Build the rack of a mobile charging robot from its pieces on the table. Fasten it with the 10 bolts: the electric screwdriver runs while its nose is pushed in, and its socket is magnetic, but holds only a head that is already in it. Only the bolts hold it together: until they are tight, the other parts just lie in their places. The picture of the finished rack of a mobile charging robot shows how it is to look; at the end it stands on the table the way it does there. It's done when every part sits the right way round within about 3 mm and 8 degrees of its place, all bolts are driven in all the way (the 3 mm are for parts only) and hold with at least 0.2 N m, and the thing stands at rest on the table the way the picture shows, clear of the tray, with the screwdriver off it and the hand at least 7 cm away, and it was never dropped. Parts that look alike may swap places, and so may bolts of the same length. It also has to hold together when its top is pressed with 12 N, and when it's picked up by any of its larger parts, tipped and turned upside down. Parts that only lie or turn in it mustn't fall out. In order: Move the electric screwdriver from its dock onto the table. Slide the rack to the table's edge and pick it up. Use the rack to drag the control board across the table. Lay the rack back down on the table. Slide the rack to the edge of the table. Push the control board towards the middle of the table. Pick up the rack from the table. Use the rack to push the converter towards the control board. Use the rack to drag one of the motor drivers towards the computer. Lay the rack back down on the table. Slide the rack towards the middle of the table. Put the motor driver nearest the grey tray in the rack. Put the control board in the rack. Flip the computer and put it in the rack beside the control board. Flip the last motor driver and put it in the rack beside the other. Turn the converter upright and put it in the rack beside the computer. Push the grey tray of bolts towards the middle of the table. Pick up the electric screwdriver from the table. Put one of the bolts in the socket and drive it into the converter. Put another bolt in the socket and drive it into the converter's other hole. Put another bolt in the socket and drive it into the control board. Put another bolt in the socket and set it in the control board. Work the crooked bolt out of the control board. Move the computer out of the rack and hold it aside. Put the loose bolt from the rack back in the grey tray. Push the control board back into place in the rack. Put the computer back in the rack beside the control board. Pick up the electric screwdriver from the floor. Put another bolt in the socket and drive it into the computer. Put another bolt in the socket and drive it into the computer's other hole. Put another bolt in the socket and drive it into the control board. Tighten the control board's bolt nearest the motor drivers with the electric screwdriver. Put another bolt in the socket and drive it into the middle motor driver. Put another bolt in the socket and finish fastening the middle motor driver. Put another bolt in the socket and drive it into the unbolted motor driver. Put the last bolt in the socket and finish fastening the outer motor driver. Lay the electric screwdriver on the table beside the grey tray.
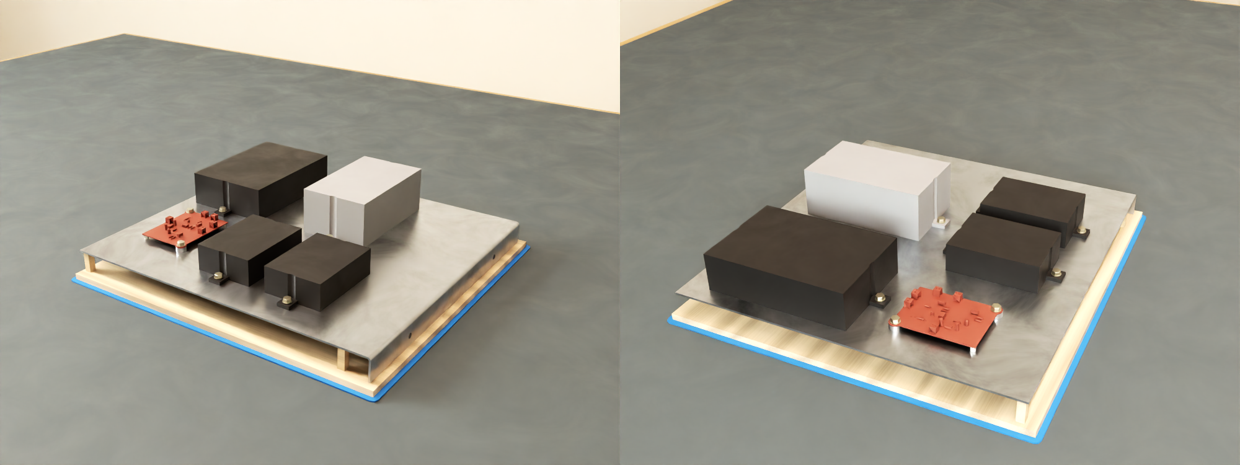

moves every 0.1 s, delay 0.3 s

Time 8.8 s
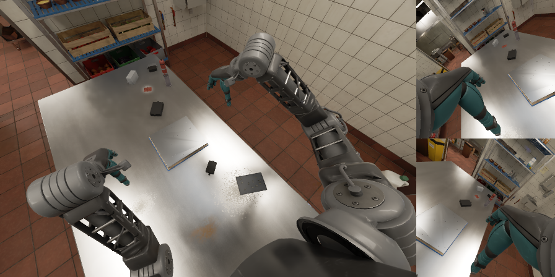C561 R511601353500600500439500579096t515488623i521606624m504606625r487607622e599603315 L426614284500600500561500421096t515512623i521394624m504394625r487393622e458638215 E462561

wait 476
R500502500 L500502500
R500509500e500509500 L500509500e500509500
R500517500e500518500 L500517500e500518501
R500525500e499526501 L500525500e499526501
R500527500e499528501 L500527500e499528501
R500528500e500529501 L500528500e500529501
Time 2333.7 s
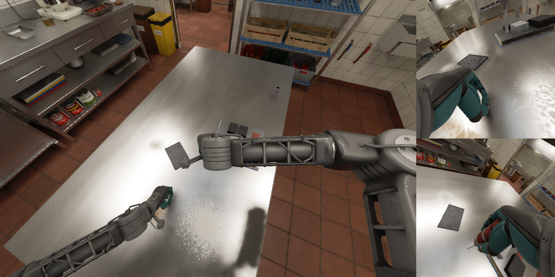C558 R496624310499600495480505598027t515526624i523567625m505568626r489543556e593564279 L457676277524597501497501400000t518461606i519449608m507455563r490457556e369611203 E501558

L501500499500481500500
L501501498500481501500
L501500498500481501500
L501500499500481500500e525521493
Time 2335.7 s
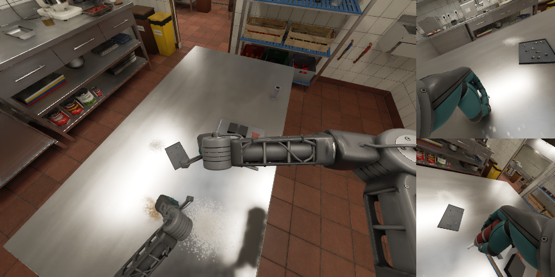C558 R496624310499600495480505598027t514526624i523567625m505568626r489543556e593564279 L457678275508597523592501461000t518461606i519449608m507455563r490457556e414644189 E501558

Lt500505500m500501506r500501505
Lt500502500i499495500m500502507r500501505
Lm499500506r500501506
Lm499500505r500501505
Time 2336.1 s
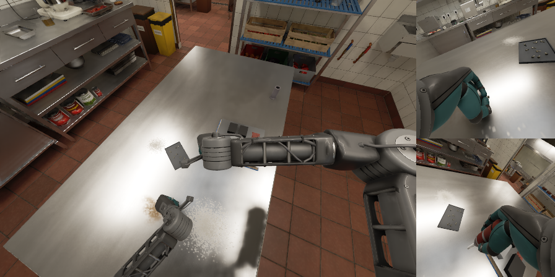C558 R496624310499600495480505598027t514526624i523567625m505568626r489543556e593564279 L457679276508597523592501461000t518465606i519444608m507456563r490457556e414644189 E501558

Lm500500502r500501504
L500497500m500500502
L500492500m500499502
Rt504531489 L501485501r500500501e508501497
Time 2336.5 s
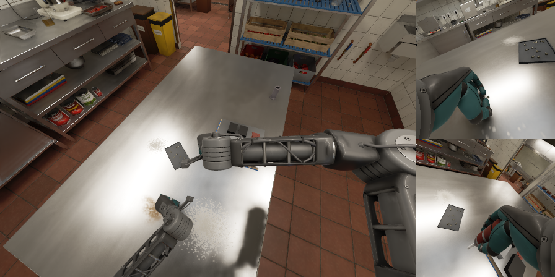C558 R496624310499600495480505598027t514526624i523567625m505568626r489543556e593564279 L457679276508597523592501461004t518467606i518439608m506457571r490459563e414644189 E501558

L501478501e515502493
L500480500e516502492
L499489500
L500497500
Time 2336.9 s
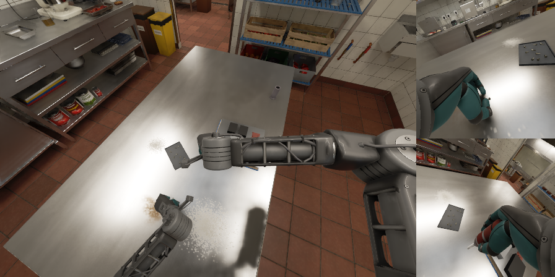C558 R496624310499600495480505598027t514526624i523567625m505568626r489543556e593564279 L457675276508597523592502461004t517467606i518439608m506457574r490460565e415644189 E501558

hold
hold
L500500500
hold
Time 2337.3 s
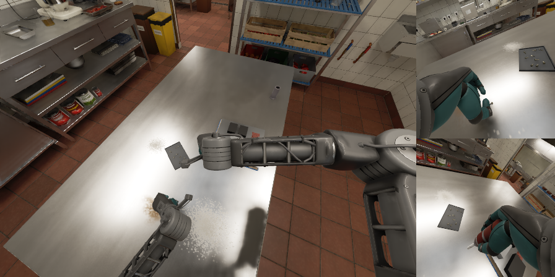C558 R496624310499600495480505598027t514526624i523567625m505568626r489543556e593564279 L457670276508597523592501461004t517467606i518439608m506456574r490460566e419645187 E501558

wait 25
Rt503531488
hold
hold
hold
hold
hold
hold
hold
hold
hold
hold
hold
hold
hold
L500500501500503500500t500499500i500502499
L500500501499508501500t501496499i501504498m500500499r500500498
L499500501499513501500t500494498i501506497m500500497r500500497
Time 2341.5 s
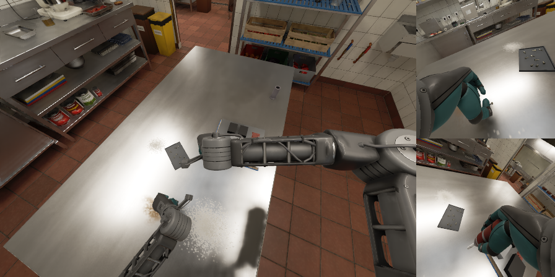C558 R496624310499600495480505598027t514526624i523567625m505568626r489543556e593564279 L457670276508597523592501461004t517467606i518439608m506456574r490460566e419645187 E501558

L499500501499517501500t500495498i501505498r500500497
L499500502499519501500t500496499m500500497r500500497
L500500502499520501500t500503502i499497502m500500502r500500503
L500499502499520501500
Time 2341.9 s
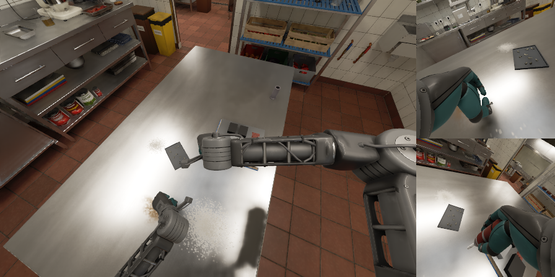C558 R496624310499600495480505598027t514526624i523567625m505568626r489543556e593564279 L457670276510597521586502449000t518463605i519443606m506456572r490459564e415644186 E501558

L500499501499520501500
L500500502499520501500m500500502r500500501e469485507
L500500502499520501500
L500500503499520501500
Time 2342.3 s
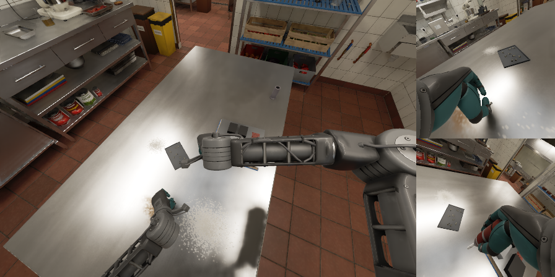C558 R496624310499600495480505598027t514526624i523567625m505568626r489543556e593564279 L457670276513598516568502427000t518464606i518441607m506457573r490460566e404639187 E501558

L500500502499520500500
L500500502499520501500
L500499502499520501500
L500499502500520501500
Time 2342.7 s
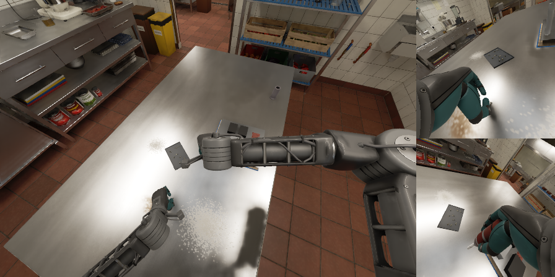C558 R496624310499600495480505598027t514526624i523567625m505568626r489543556e593564279 L458671277515598510545502411001t518465606i518441608m506457574r490460566e393634190 E501558

L500499502500519501500
L500500502500519501500
L500500502500520501500
L500500502500520501500
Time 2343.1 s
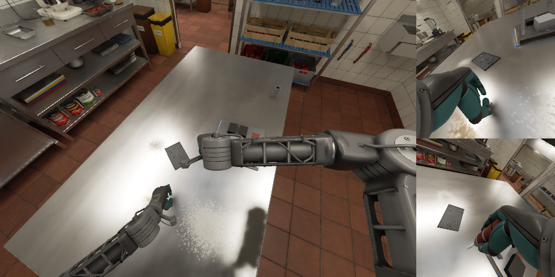C558 R496624310499600495480505598027t514526624i523567625m505568626r489543556e593564279 L458670277516599505517502402001t518465606i518441608m506457574r490460566e382626194 E501558

L500500502500520502500
L501500502500520502500
L501500502500520501500
L501500502500520501500
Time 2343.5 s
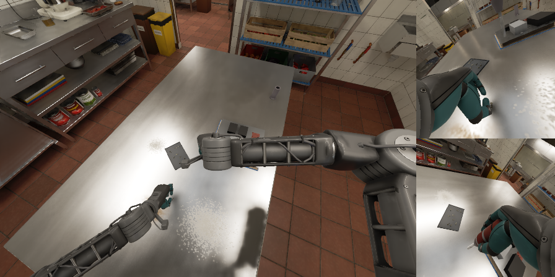C558 R496624310499600495480505598027t514526624i523567625m505568626r489543556e593564279 L458670278515599501489502401001t518465606i518441608m506457574r490460566e374618199 E501558

L500500502500519501500
L501500502501519501500
L501500502501520501500
L501500502501520501500
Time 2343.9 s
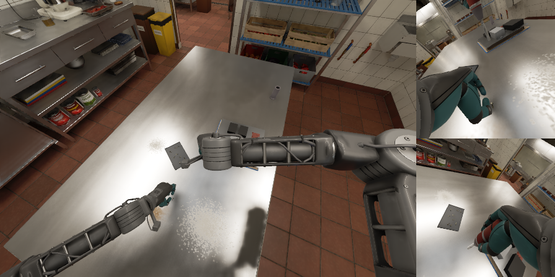C558 R496624310499600495480505598027t514526624i523567625m505568626r489543556e593564279 L458670278512599497461502408001t518465606i518441608m506457574r490460566e368610205 E501558

L501499502501520500500
L501499502501520500500
L500500502501520501500
L500500502501520501500
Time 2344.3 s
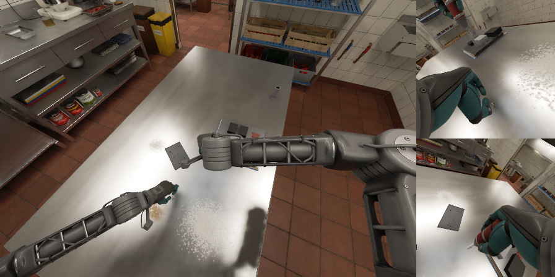C558 R496624310499600495480505598027t514526624i523567625m505568626r489543556e593564279 L458670279509600496437502422001t518465606i518441608m506457574r490460566e366604211 E501558

L501500502501520501500
L501500502501520501500
L502500502501520501500
L502500502501520501500
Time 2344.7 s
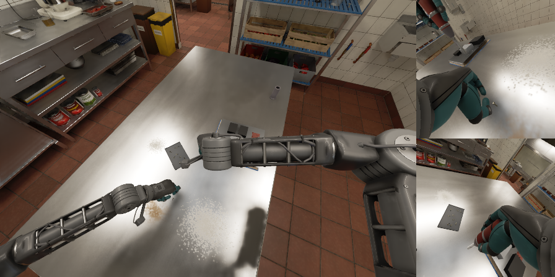C558 R496624310499600495480505598027t514526624i523567625m505568626r489543556e593564279 L458670279506600495418503443001t518465606i518441608m506457574r490460566e365601216 E501558

L501500501501520500500
L501499501502520500500
L500499501502520500500
L501500501502520500500
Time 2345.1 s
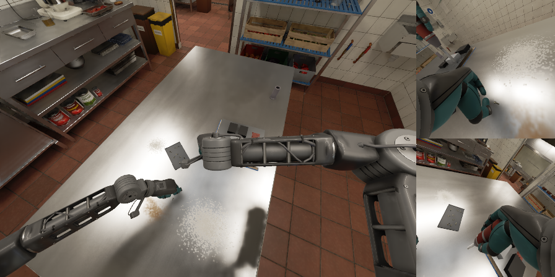C558 R496624310499600495480505598027t514526624i523567625m505568626r489543556e593564279 L459670280504600495405502468001t518465606i518441608m506457574r490460566e366602221 E501558

L501500501501520500500
L501500501501519500500
L501500502501519500500
L501500502502520500500
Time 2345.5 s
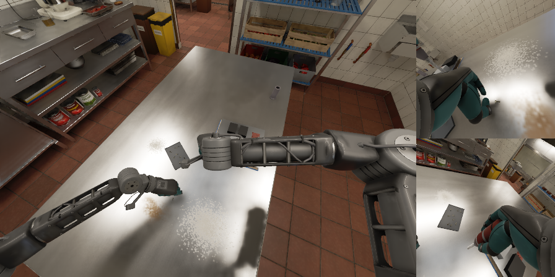C558 R496624310499600495480505598027t514526624i523567625m505568626r489543556e593564279 L459670280503600497400503497001t518465606i518441608m506457574r490460566e368604225 E501558

L501500501502519500500
L501500501501517501500
L500500501501512501500
L500500501500507500500
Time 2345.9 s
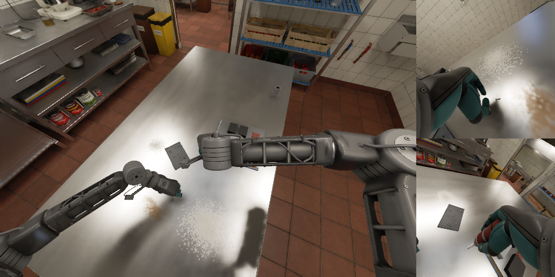C558 R496624310499600495480505598027t514526624i523567625m505568626r489543556e593564279 L459670281503600499403503525001t518465606i518441608m506457574r490460566e372608230 E501558

L500500500500503500500
L500500500
hold
hold
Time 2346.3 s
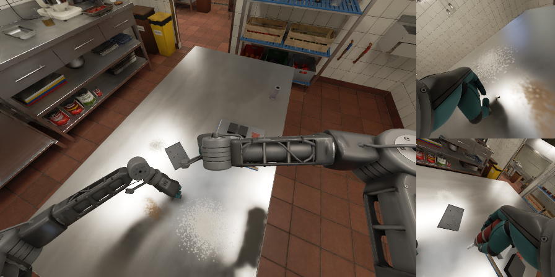C558 R496624310499600495480505598027t514526624i523567625m505568626r489543556e593564279 L459670281502600499408502539001t518465606i518441608m506457574r490460566e374610233 E501558

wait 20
L499502498
L497508494
L496514489
L496516488
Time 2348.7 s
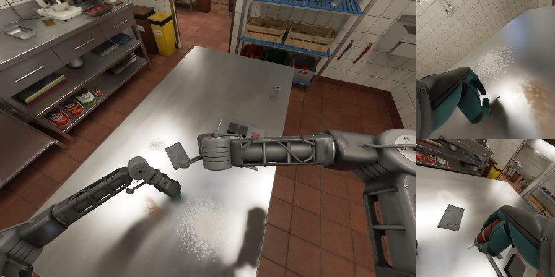C558 R496624310499600495480505598027t514526624i523567625m505568626r489543556e593564279 L459670281502600500408502539001t518465606i518441608m506457574r490460566e374610234 E501558

L497515491
L498514496
L499511499
hold
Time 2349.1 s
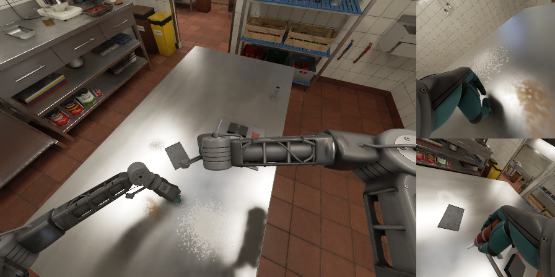C558 R496624310499600495480505598027t514526624i523567625m505568626r489543556e593564279 L458676277502600500408502539001t518465606i518441608m506457574r490460566e373610231 E501558

hold
L500501500
hold
hold
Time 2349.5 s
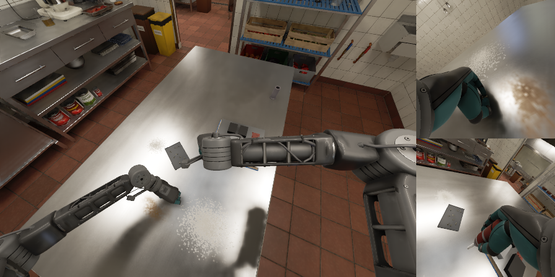C558 R496624310499600495480505598027t514526624i523567625m505568626r489543556e593564279 L458679277502600500408502539001t518465606i518441608m506457574r490460566e374611230 E501558

Li500500501
hold
Lt500496501i501504501
L500500500t500496500i501505500
hold
L499500500t500498500i500505500
Lt500497500i500504500
hold
Lt500500499i500501499
